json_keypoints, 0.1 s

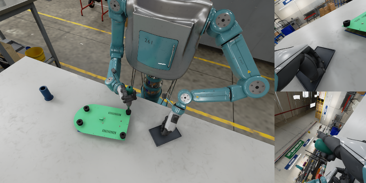R 387 21 977, -17 90 41, 98 18 0, 0, tips 65 96 78, 21 30 75, 5 30 61. L 403 167 759, 5 -27 -96, -98 -20 0, 0, tips 18 -38 106, 19 -51 108, 6 -43 70. Base. Camera 790 129 1490, -61 -19 -77, -38 92 7
{"right": {"points": [407.3, -86.8, 927.8, 377.6, 19.1, 976.7, 397.3, 22.7, 976.8], "thumb": [64.7, 96.2, 78.2], "index": [20.9, 30.0, 75.1], "middle": [5.1, 29.5, 61.0]}, "left": {"points": [396.8, 199.1, 875.0, 393.1, 165.3, 759.5, 412.7, 169.2, 759.4], "thumb": [17.5, -38.3, 106.2], "index": [19.1, -51.4, 107.9], "middle": [6.3, -43.4, 70.5]}, "base": [0.0, 0.0, 0.000]}

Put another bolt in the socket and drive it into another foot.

{"right": {"points": [408.1, -86.5, 929.1, 378.7, 19.1, 978.9, 398.3, 22.7, 978.9], "thumb": [64.5, 96.0, 80.3], "index": [21.9, 32.8, 65.3], "middle": [5.5, 34.5, 56.9]}, "left": {"points": [396.9, 199.1, 880.0, 393.1, 165.3, 764.5, 412.7, 169.2, 764.4], "thumb": [17.6, -39.1, 106.0], "index": [19.3, -50.4, 107.3], "middle": [6.2, -43.4, 70.3]}}
